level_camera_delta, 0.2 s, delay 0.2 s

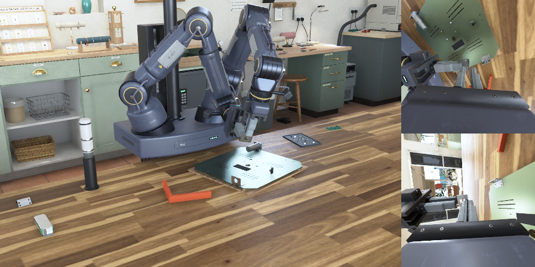R 130 464 1390, 21 30 -93, -22 94 25, 1. L 146 431 1352, -22 95 24, 8 26 -96, 12. Base. Camera 614, -1 31 95, 100 2 0

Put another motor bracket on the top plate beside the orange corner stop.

R500500500500500500499 L496513503 B500500500
